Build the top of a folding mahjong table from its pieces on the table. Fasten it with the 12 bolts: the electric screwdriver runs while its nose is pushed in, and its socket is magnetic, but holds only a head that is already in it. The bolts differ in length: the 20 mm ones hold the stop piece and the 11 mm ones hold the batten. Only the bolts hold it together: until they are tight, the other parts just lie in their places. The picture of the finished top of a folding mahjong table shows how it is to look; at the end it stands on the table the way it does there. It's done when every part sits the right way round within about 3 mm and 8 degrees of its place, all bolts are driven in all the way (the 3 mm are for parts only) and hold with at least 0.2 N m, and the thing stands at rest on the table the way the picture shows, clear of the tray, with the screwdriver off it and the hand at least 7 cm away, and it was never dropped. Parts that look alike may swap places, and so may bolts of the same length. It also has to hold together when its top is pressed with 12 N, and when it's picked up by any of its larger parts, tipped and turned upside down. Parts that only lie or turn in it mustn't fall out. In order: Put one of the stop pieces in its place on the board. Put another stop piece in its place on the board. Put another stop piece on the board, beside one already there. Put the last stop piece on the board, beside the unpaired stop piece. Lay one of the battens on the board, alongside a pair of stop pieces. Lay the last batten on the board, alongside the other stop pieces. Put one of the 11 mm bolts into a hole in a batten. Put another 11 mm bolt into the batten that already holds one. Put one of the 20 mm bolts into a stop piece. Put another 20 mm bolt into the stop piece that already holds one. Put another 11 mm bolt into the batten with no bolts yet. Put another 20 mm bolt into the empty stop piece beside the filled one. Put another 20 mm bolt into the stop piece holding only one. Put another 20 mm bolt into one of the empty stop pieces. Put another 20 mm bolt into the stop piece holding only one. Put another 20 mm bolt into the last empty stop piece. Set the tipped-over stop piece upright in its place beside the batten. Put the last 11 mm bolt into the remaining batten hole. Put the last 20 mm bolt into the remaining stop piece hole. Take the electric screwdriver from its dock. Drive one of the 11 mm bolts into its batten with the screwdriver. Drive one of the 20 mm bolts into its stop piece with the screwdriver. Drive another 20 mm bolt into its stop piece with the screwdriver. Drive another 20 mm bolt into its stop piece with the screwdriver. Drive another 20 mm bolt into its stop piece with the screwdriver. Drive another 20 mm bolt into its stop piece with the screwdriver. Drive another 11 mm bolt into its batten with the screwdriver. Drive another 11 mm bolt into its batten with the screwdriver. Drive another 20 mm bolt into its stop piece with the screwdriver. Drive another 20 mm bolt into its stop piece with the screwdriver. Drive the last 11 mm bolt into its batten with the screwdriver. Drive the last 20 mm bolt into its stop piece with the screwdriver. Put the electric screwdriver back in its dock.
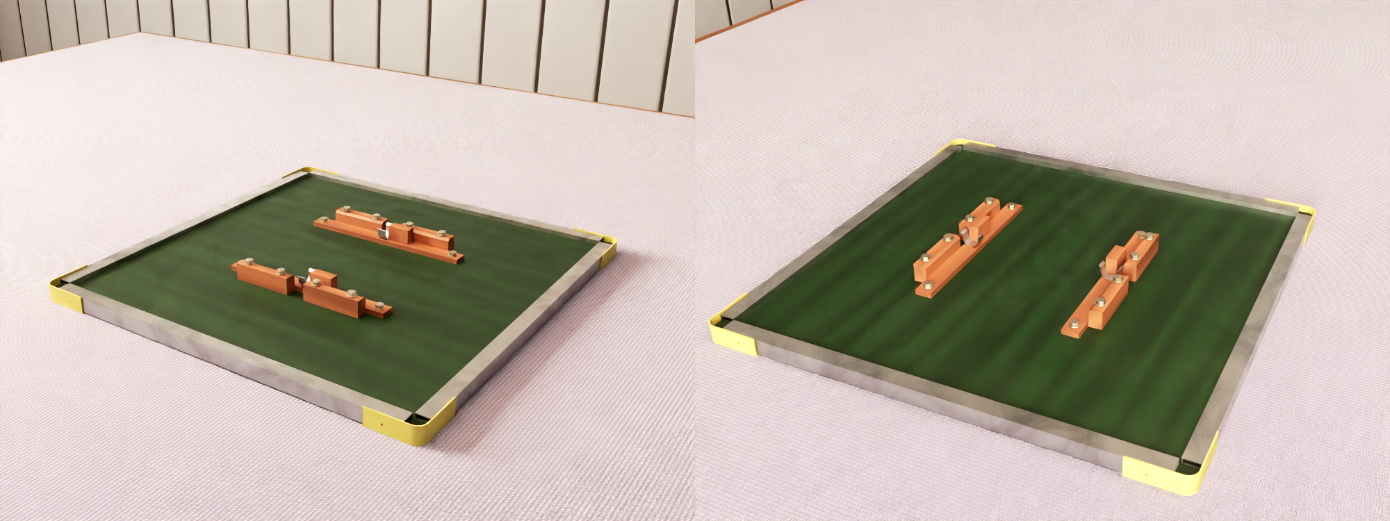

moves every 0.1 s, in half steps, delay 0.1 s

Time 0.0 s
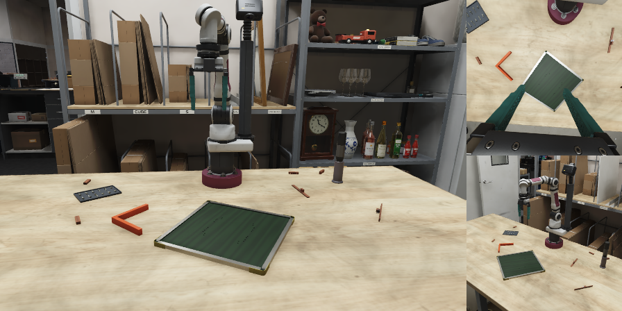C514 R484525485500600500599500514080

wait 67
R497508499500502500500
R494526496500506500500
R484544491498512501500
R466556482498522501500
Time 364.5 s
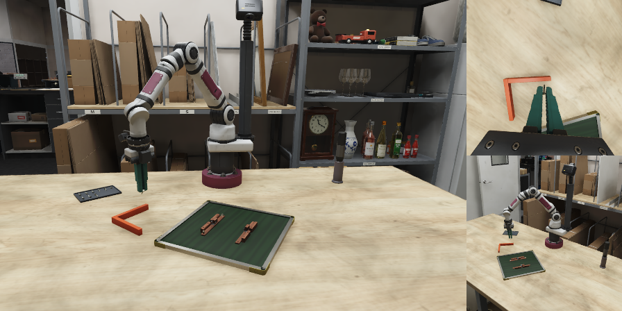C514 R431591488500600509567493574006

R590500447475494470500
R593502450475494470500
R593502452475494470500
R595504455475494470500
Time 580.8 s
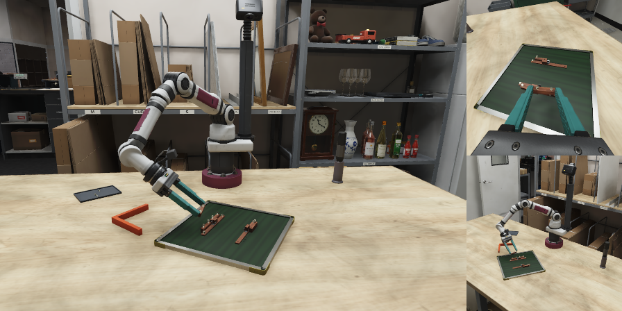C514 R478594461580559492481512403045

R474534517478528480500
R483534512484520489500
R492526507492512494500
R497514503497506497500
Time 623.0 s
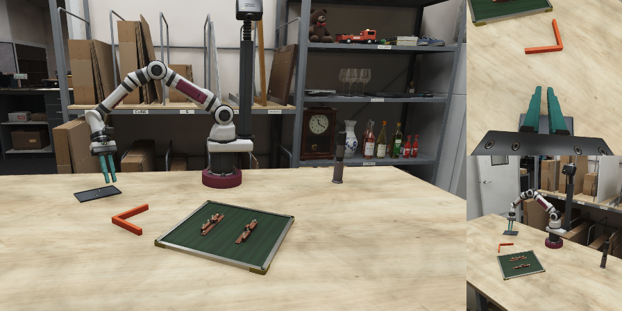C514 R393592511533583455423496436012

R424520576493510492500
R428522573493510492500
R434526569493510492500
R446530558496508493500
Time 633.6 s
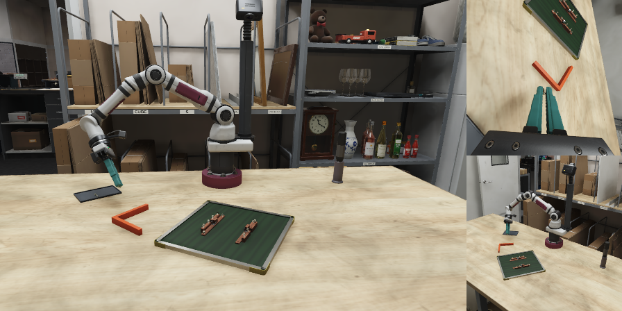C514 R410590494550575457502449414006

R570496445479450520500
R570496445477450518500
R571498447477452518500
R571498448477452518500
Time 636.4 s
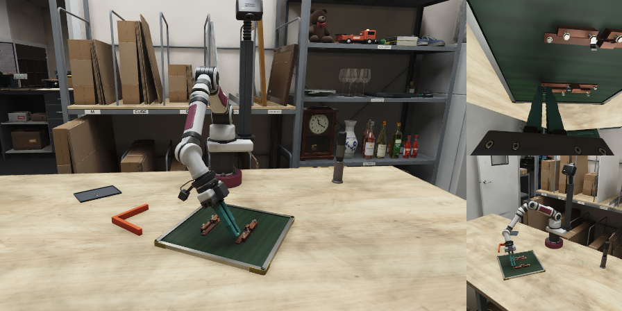C514 R506604441552584484538494592006

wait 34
R503504501
R503510501
R502510499
R501508497
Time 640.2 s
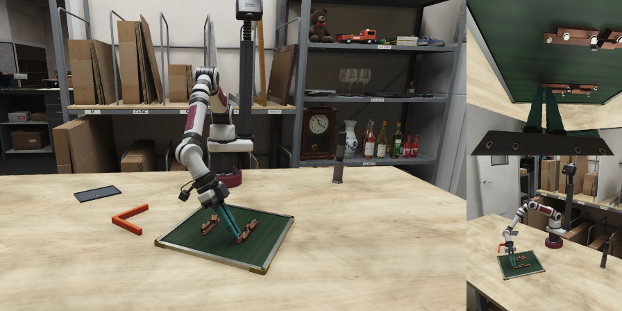C514 R506604441552584484538494592006

R500506500
R501506502
R500506500
R500506500
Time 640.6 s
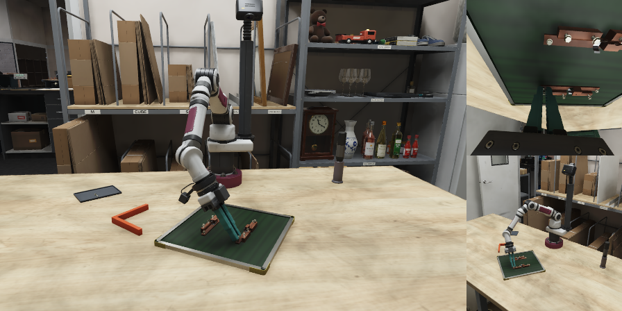C514 R506606441552584484538494592006

R500504500
R500504500
hold
hold
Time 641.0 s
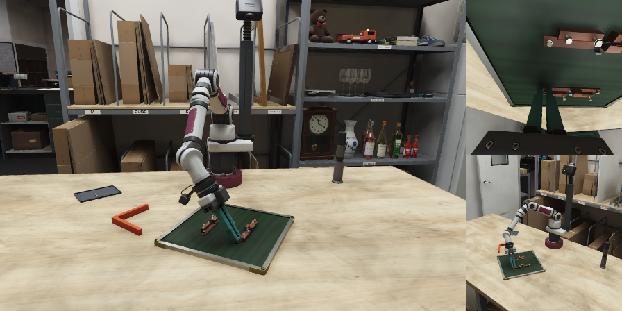C514 R506607441552584484538494592006

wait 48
R500500500500500500514
R500500500500500500505
hold
hold
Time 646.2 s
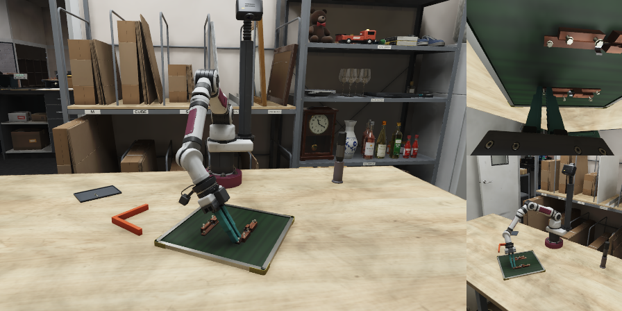C514 R506607441552584484538494592014

hold
hold
R500490500
R500470500
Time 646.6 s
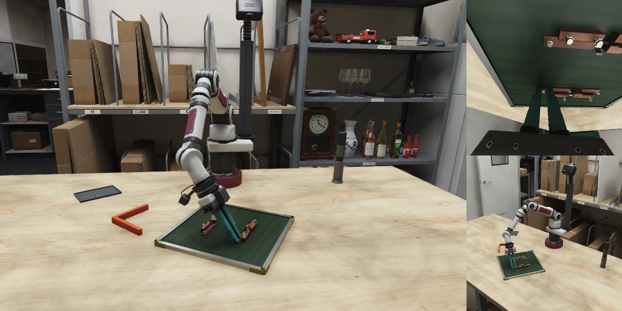C514 R506607441552584484538494592011

R489456504506508498500
R469450508513524496500
R446456514522538490500
R431468519526544489500
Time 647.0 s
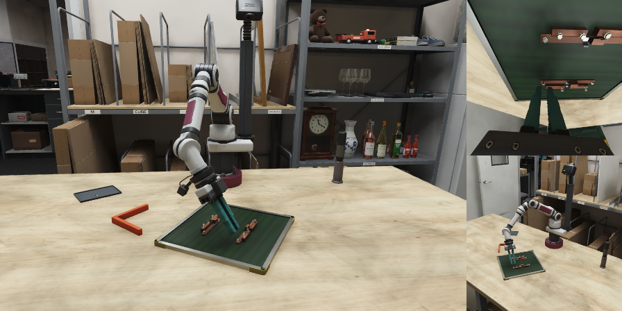C514 R503599442552584483545490589011

R422478524528546489500
R418484526530548488500
R417488528530548488500
R417490530529548486500
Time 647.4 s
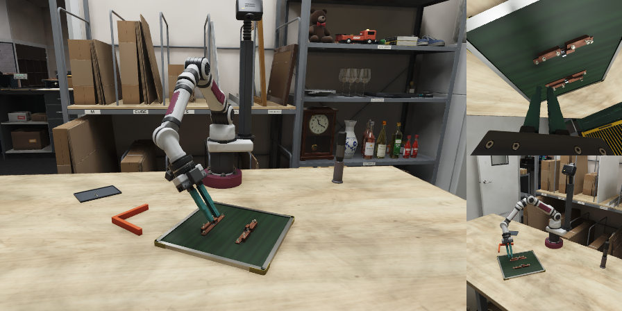C514 R488593447553583482569471566011

R418492532527548487500
R417492534527548487500
R419494536530548488500
R421494535529548486500
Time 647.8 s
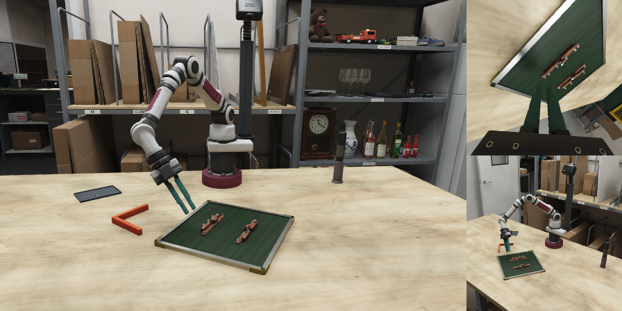C514 R471591453555581479582453533011

R423496534529548486500
R423496534527548485500
R422496537527548485500
R420496540527548485500
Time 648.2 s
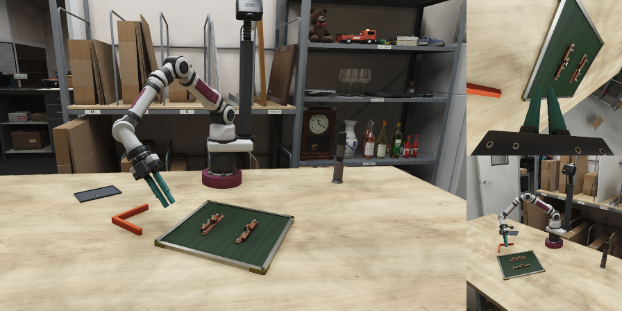C514 R456590460556580476581442494011

R424498543527548485500
R426500542526548483500
R426502544526548483500
R426502544526548483500
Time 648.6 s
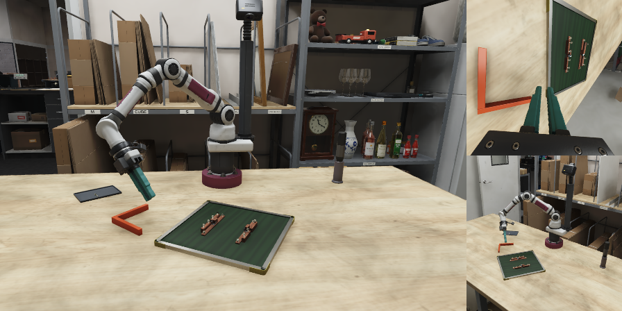C514 R440589469556578471565437458011

R425502546526548483500
R427504548524548483500
R427504548523548482500
R426504548523548482500
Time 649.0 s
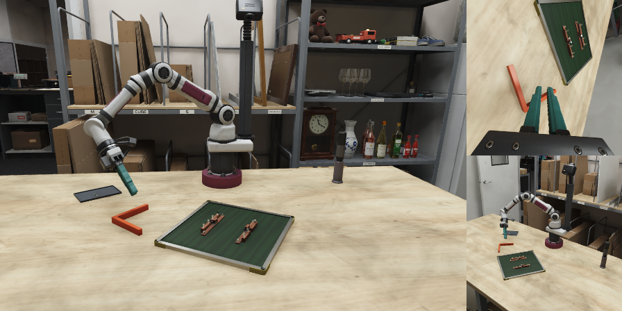C514 R425590478555576465537440429011

R427506552523548482500
R426506555523548482500
R426508557523548482500
R425510559521548482500
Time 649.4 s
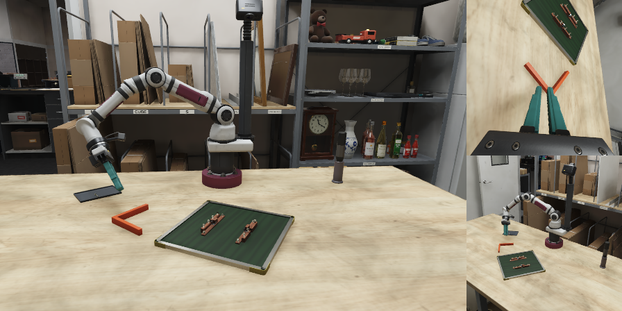C514 R409590489552574459501451413011

R424512562521548480500
R424512562521548480500
R426514563521548480500
R428518567520550483500
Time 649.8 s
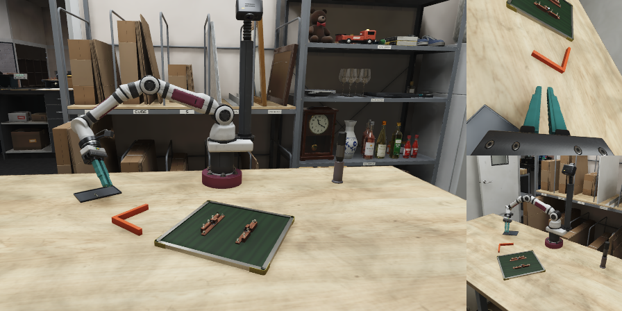C514 R394592502548574453465467412011

R429522566520550483500
R431524565518548483500
R440528560516544484500
R451530550514538485500
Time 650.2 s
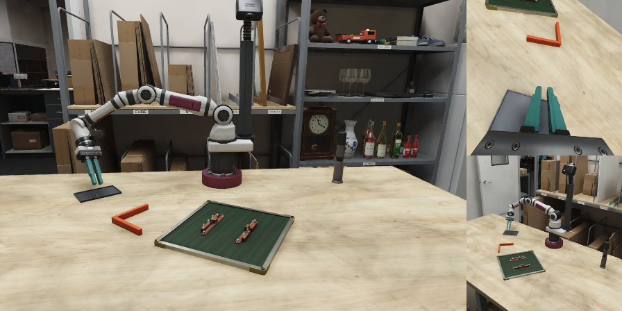C514 R379596515541574447433485427011

R464532537513530487500
R476532523509522490500
R487526511506514494500
R493514504
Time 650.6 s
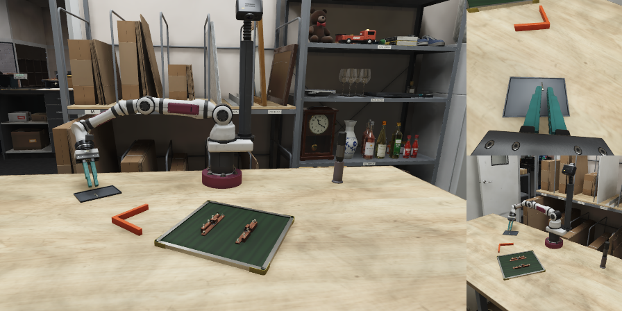C514 R372602524537575445418498443011

R498504501
hold
hold
hold
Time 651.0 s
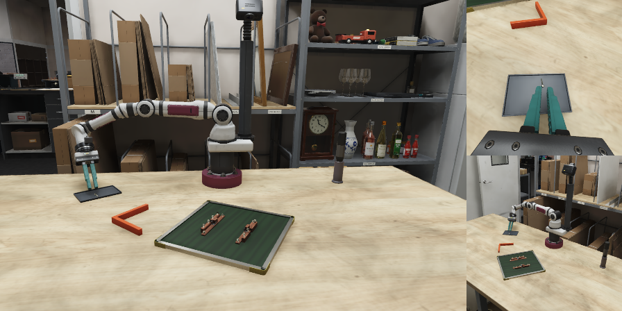C514 R371604524536575445416500445011

hold
hold
hold
hold
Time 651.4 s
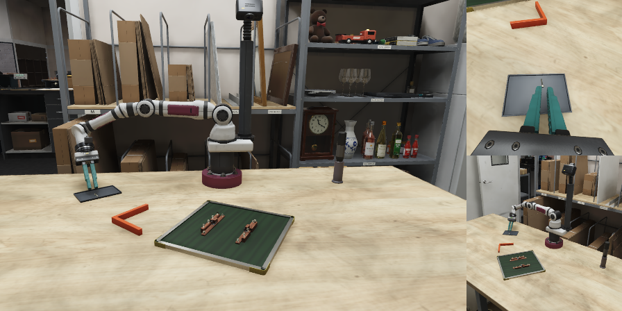C514 R371604524536575445416500445011

hold
hold
hold
hold
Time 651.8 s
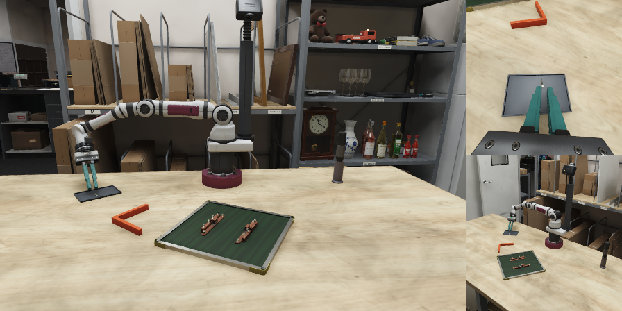C514 R371604524536575445416500445011

hold
hold
hold
hold
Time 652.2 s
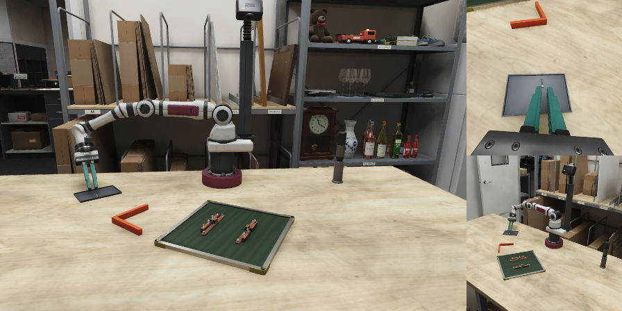C514 R371604524536575445416500445011

hold
hold
hold
R509504490
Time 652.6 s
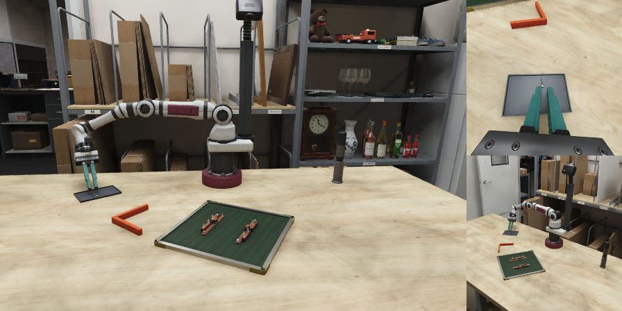C514 R371604524536575445416500445011

R521510480
R523516480
R514520487
R506516494
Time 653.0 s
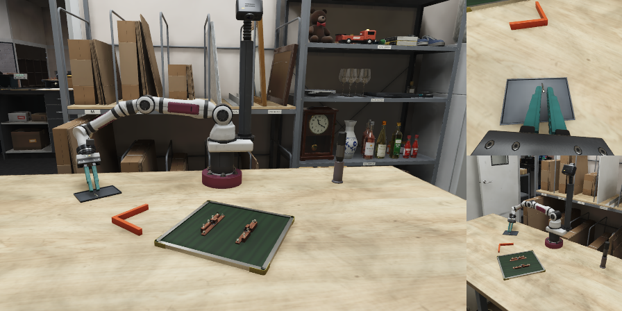C514 R374606521536575445416500445011

R501510497502500499489
R500504500
R500502500
hold
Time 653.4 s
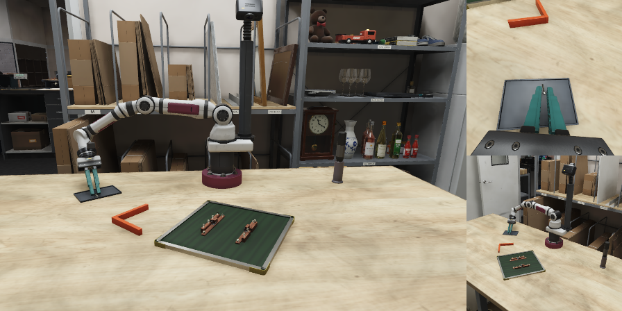C514 R375609521536575445416500445007

hold
hold
hold
hold
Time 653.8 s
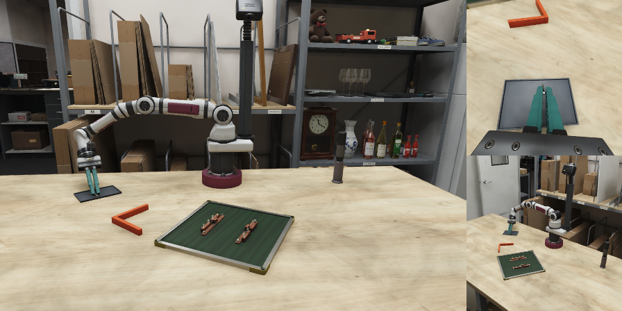C514 R375609521536575445416500445006

hold
hold
hold
hold
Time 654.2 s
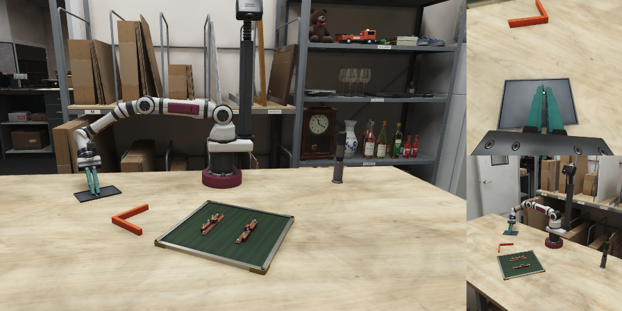C514 R375609521536575445416500445006

hold
hold
hold
hold
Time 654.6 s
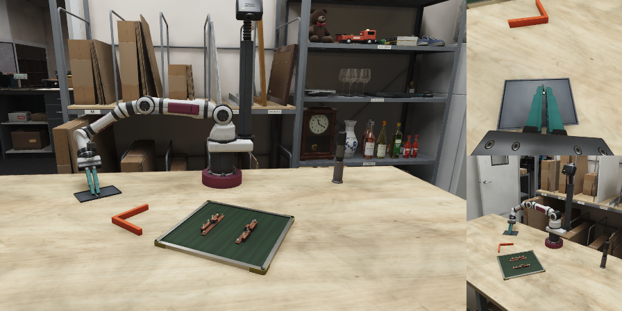C514 R375609521536575445416500445006

hold
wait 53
R502494499
R503476497502500499500
R513458487509498497500
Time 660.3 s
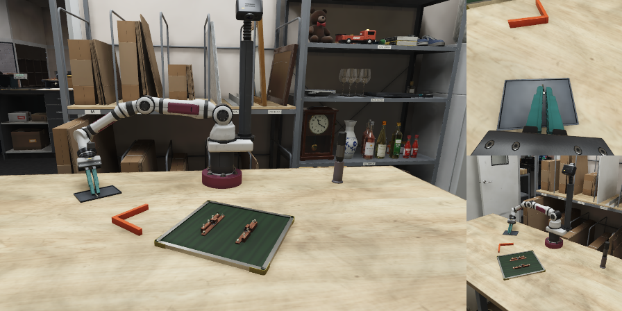C514 R375608521536575445416500445006

R530452471516494492500
R550456454524490490500
R565462442528486490500
R576468436531484492500
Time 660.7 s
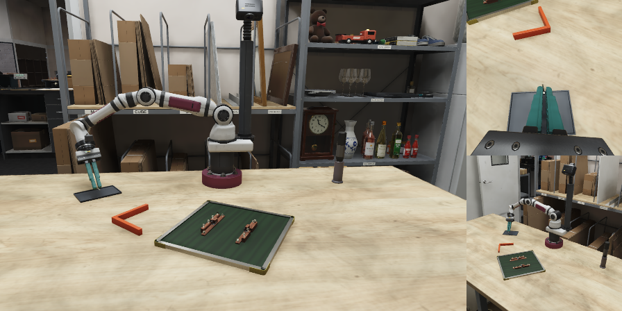C514 R380600515541579454418509443006

R580472437533482491500
R585476438533482493500
R585478438533482497500
R585480440532482500500
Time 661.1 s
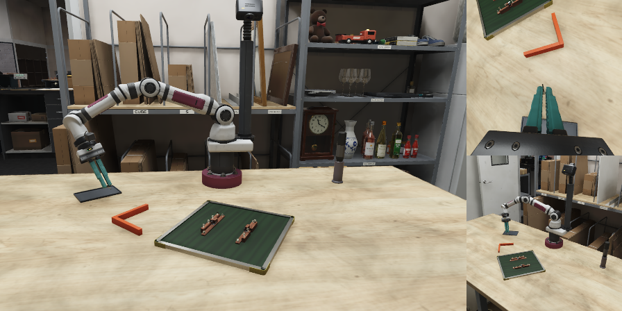C514 R396594502548585479426527438006

R586484443531482504500
R587486445530480507500
R590488447528480509500
R588490449528480514500
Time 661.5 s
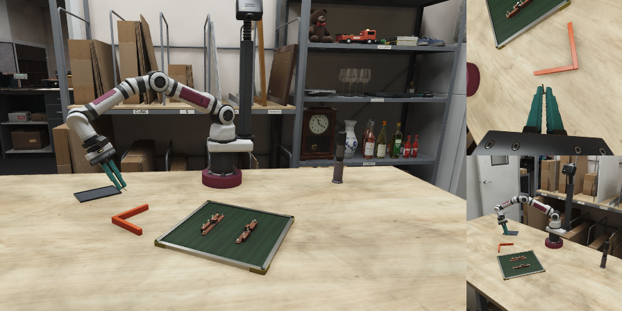C514 R414590490547588505433539436006

R589492451527480516500
R590494453525482519500
R590494455522482522500
R592496459520480523500
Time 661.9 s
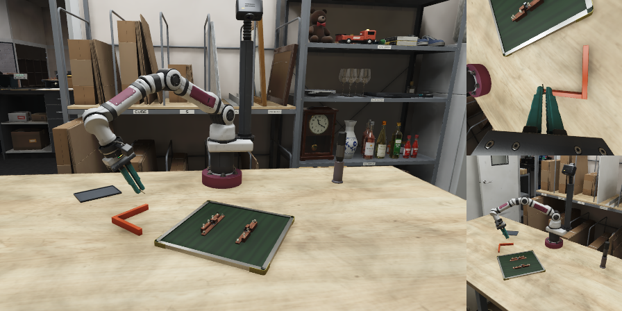C514 R432589479534590528437544435006

R592498459517480526500
R592500460513480527500
R591498463510480528500
R592500465508480529500
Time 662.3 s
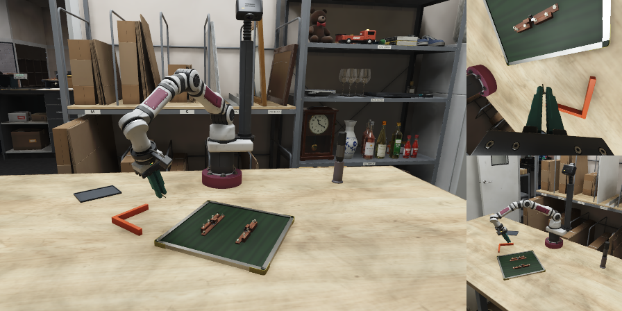C514 R451588471511589543439541432006

R594502466505480532500
R595502470500480532500
R597504474498480532500
R597506476494482532500
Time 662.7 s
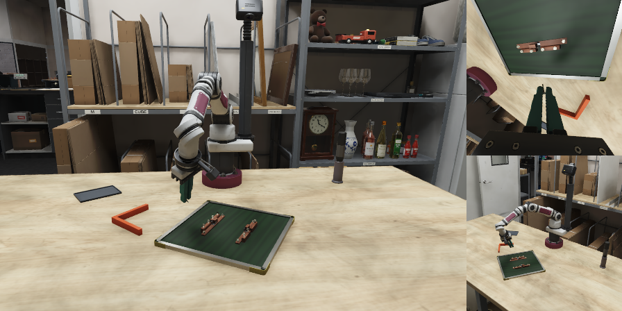C514 R470588464484587547441530425006

R596510478491482530500
R597514480487482530500
R597514482484482529500
R596516484482482527500
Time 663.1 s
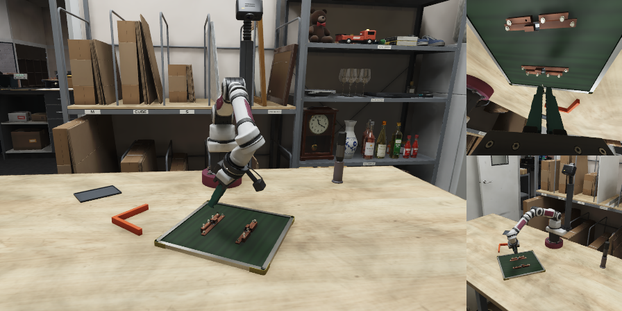C514 R490590459458582538447512416006

R592518486479484526500
R583522489480486523500
R570524493481488519500
R552526497484492514500
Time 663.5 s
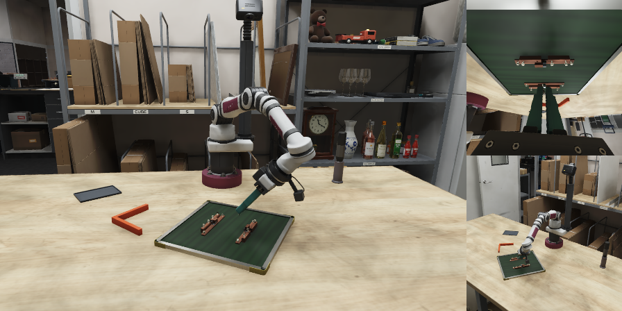C514 R509593456439576522457491410006

R535526499487496511500
R519524500491498510500
R508514499
hold
